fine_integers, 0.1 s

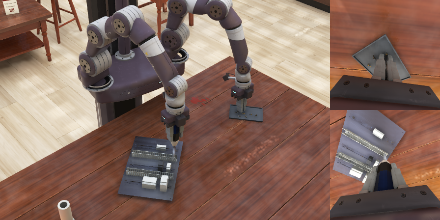R 448 -61 146, 1 0 -100, 0 100 0, 33. L 342 370 16, 9 1 -100, -9 100 0, 8. Base. Camera 1397 -709 1218, -65 41 -64, 53 85 1
44777,-6122,14574,-72,31276,-17,3252,34233,37007,1622,-1427,30470,79,803,0,0,0

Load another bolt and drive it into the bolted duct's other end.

44867,-6172,14240,-67,31385,66,42,34195,36969,1428,-1427,30475,65,904,-5,6,0
